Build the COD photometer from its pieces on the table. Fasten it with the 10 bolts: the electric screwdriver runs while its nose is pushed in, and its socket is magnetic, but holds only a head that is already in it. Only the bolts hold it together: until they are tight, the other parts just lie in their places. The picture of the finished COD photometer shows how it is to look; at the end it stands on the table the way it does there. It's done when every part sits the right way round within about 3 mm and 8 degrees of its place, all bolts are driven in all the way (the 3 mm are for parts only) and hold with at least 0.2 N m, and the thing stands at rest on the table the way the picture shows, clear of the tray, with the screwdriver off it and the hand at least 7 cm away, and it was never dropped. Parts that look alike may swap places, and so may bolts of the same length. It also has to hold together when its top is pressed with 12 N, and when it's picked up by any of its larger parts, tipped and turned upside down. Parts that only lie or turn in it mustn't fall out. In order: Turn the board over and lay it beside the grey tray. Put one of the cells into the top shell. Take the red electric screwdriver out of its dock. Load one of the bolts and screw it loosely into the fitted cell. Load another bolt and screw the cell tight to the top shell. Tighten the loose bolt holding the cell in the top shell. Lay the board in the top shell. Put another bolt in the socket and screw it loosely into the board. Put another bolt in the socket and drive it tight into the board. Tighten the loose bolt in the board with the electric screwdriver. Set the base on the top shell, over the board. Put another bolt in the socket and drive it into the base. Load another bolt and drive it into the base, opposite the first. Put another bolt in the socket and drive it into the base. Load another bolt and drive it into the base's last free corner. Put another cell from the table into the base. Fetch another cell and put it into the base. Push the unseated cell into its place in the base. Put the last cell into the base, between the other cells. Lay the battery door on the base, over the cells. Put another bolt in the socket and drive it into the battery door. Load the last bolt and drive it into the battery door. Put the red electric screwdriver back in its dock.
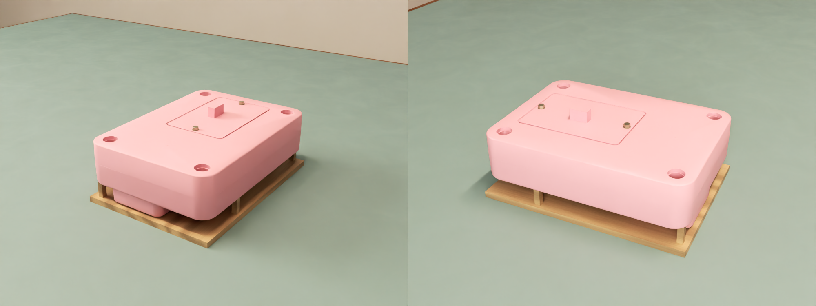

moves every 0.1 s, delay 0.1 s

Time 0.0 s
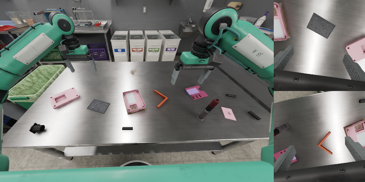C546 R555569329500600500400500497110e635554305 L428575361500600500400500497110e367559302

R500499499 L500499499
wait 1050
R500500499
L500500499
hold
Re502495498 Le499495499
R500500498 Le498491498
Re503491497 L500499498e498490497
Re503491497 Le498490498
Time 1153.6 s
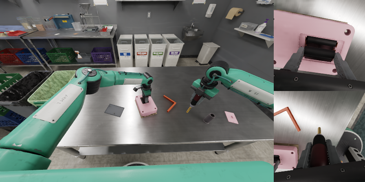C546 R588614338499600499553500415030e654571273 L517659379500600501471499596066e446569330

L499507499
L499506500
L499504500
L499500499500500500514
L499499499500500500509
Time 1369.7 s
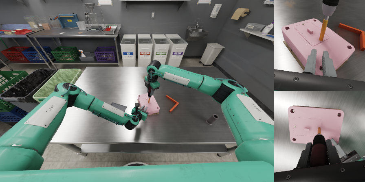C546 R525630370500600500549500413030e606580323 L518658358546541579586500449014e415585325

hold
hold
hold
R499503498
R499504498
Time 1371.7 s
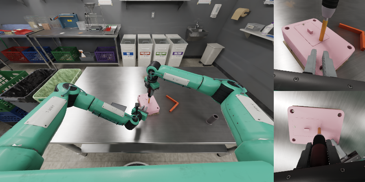C546 R525631370500600500549500413030e606580323 L518658358546541579586500449014e415585325

hold
hold
hold
hold
hold
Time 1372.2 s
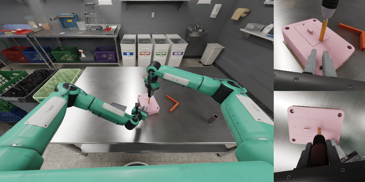C546 R525631370500600500549500413030e606581323 L518658358546541579586500449014e415585325

hold
R499504497
R499505497
hold
hold
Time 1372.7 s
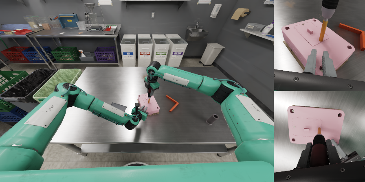C546 R525632370500600500550500413030e606581323 L518658358546541579586500449014e415585325

hold
hold
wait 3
Re495522495
hold
R500504498
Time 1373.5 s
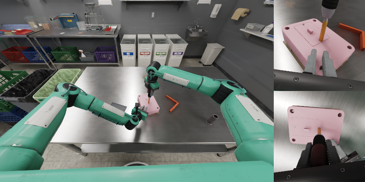C546 R525632370500600500549500413030e605586322 L518658358546541579586500449014e415586325

R500503497 L500502499
R500502497 L500503499
R499501497 L500503499
R499500497
R498500497 L499501499
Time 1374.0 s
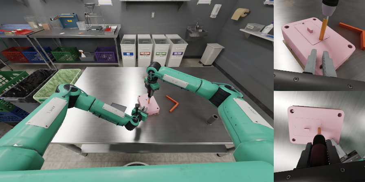C546 R525632370500600500549500413030e605586322 L518660358546540579586500449014e415587325

R499499498
R499496498
R499492498
R499488498
R499486498 L499501499
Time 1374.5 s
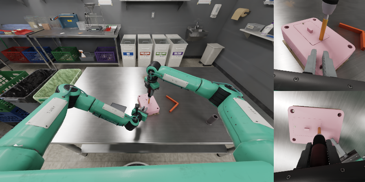C546 R525630370500600499549500413030e605585322 L518660358546540579586500449014e415587324

R500491499
hold
hold
hold
hold
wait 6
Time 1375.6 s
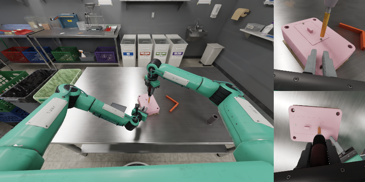C546 R525628370499600499549499413030e605584323 L518660358546540579586500449014e415587325

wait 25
R499497499 L499500499
R498489499 L498492497
R499479498 L497482494
R506474495 L493472491499500500500
R516476492 L487470489497499500500e486476502
R531485489 L475475489493497500500
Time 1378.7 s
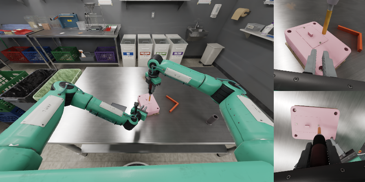C546 R528619368499600499549499413030e608580322 L515650355546542578587499450014e411580325

R543493488 L462483489487496499500
R548497486 L454489489484495499500
R548496485500499500500 L450491489482494499500e456468485
R548497485e538496471 L449492489482493499500
R551498485 L447492491482493500500
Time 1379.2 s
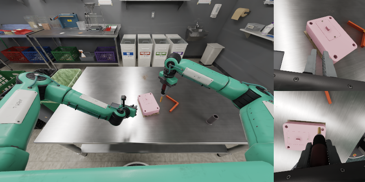C546 R552616362499600499550500413030e628578309 L492643350539562568591485461014e389563318

R551497484 L447492491483492501500
R551499483 L447494490483492501500e461472471
R549498485 L449492490483491501500e461478468
R548499486 L449491491482491501500e461485464
R547497486 L450491490483491502500e465489464
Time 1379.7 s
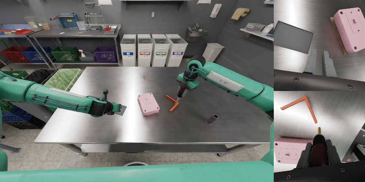C546 R579617354499600499550500413030e645575290 L465640345530581551595477480014e368551302

R549497485 L449492489483490503500e468493463
R548496484e521489463 L451492487484490503500e471498463
R549497484 L450491486484489503500
R548497484 L448491488485489504500
R547499484 L447491489485489505500
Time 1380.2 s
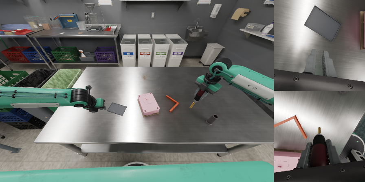C546 R605616347499600499550500413030e656569270 L438635339518594530598480505014e353547283

R546497485 L447491490485489506500e483504470
R547496485501500499500 L446492490485489506500
R548496484 L448492489486489506500
R549496484 L452490489487489507500
R547498484 L460491490489491506500
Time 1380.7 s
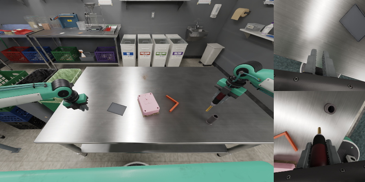C546 R630614339499600500550500413030e662562251 L413630334505600508596493527014e345548268

R543500485 L470493493492493505500
R529506490 L483496496495496503500
R515512495
R504510499
hold
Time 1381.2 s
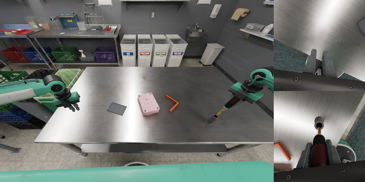C546 R643619335499600500550500413030e662559244 L405628332501600499594500534014e344549265

R499498499
hold
hold
hold
hold
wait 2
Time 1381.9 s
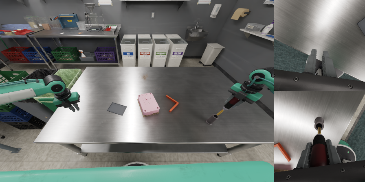C546 R643619335500600500550500413030e662559244 L405628332500600499594500534014e344549265

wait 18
R500502499
R501512499500500501500
R501522499
R501531499
R500535500
R500534499
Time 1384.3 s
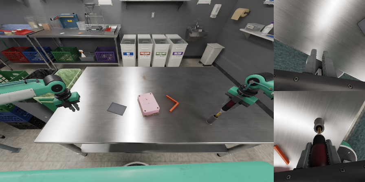C546 R644630336499600499550500413030e662561246 L405628332500600499594500534014e344549265

R500530498
R500522499
R500517500
R500513500
R500511499
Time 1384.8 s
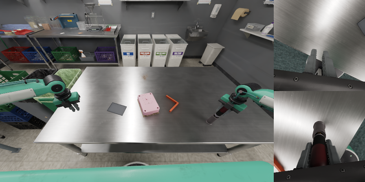C546 R644644336499600500550500413030e662563248 L405628332500600499594500534014e344549265

hold
R501502499500500499526
hold
R501501499
hold
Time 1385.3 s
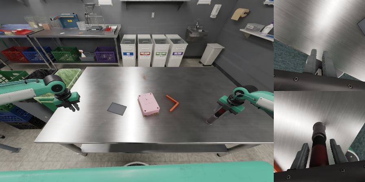C546 R644646336499600499550500413056e662564248 L405628332500600499594500534014e344549265

hold
hold
hold
hold
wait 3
R499496499
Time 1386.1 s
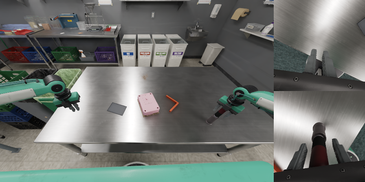C546 R644646336499600499550500413056e662564248 L405628332500600499594500534014e344549265

R499487499
R499476499
R499465499
R498459500
R498457500
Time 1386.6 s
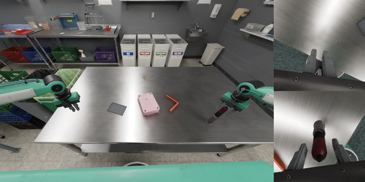C546 R644633336499600500550500413056e662561246 L405628332500600499594500534014e344549265

R498461500
R500469499
R500479500
R500490499
hold
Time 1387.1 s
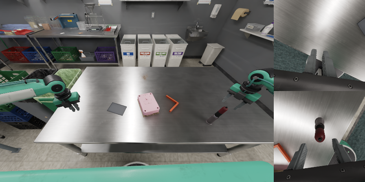C546 R644619336499600499550500413056e662560245 L405628332500600499594500534014e344549265

hold
hold
hold
hold
hold
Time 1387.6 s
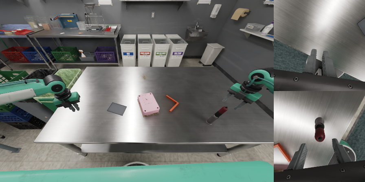C546 R644620336499600499550500413056e662560245 L405628332500600499594500534014e344549265

hold
hold
hold
hold
hold
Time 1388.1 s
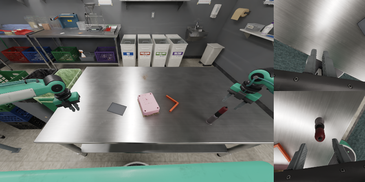C546 R644620336499600499550500413056e662560245 L405628332500600499594500534014e344549265

done
